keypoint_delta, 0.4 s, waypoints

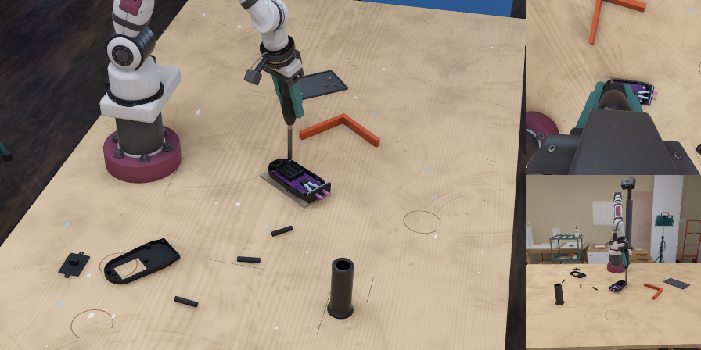R 52 997 1549, 19 97 18, 68 0 -73, 32. Camera 1160, -1 60 80, 100 1 0

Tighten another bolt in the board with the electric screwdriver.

R501503499519500478476500524
